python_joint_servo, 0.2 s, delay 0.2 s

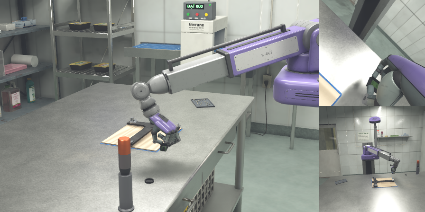R joints -37 76 205 14 -102 -150, 500 369 43, 12 0 -99, -99 -12 -12, 3, tips 18 30 104, 18 65 105, 7 33 74, -8 30 67, -17 31 60. Torso joints 684. Base. Camera -70 1789 652, 37 -89 -28, -92 -38 -1
arm.servo_j([-0.640, 1.321, 0.205, 0.251, -1.779, -2.625])
arm.gripper.move(0.003)
arm.move_thumb(0.018, 0.030, 0.104)
arm.move_index(0.018, 0.065, 0.105)
arm.move_middle(0.007, 0.033, 0.074)
arm.move_ring(-0.008, 0.030, 0.067)
arm.move_little(-0.017, 0.031, 0.060)
torso.move(0.684)
base.move(0.000, 0.000, 0.000)

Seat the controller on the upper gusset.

arm.servo_j([-0.502, 1.320, 0.188, 0.326, -1.732, -2.462])
arm.gripper.move(0.000)
arm.move_thumb(0.018, 0.033, 0.103)
arm.move_index(0.019, 0.061, 0.103)
arm.move_middle(0.007, 0.032, 0.075)
arm.move_ring(-0.008, 0.030, 0.066)
arm.move_little(-0.016, 0.031, 0.061)
